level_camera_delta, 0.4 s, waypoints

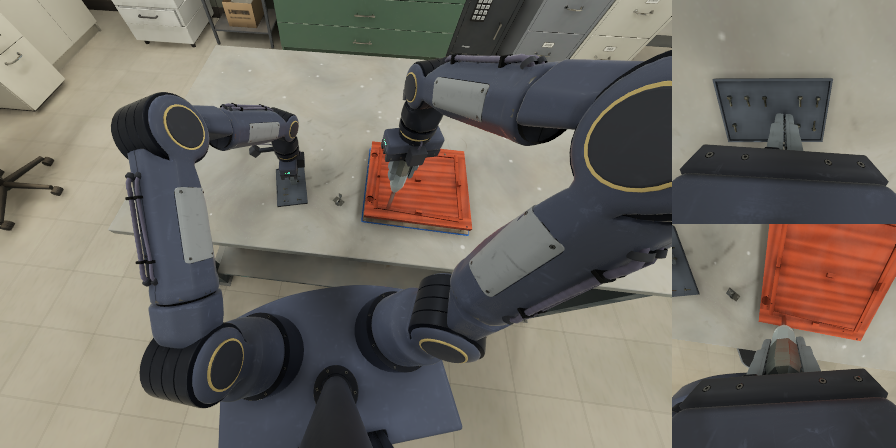R 153 483 382, 0 100 0, 99 0 14, 34. L -137 674 506, 0 100 0, -4 0 100, 2. Base. Camera 689, 0 89 45, 100 0 0

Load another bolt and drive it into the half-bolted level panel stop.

R500501500500500500467 L500485499500500500498 B500500500
